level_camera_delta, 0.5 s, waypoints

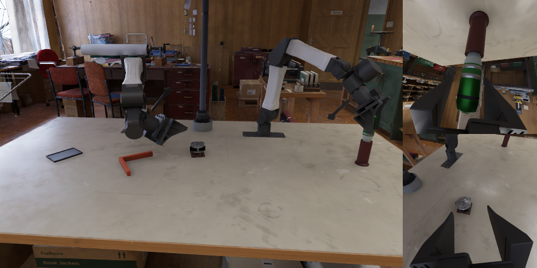R -77 336 995, 76 56 32, 46 -13 -88, 72. L 614 333 958, 51 69 -52, 72 0 69, 66. Camera 476, 0 35 94, 100 0 0

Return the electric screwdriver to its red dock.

R500500500500500500499 L484471513498501499500
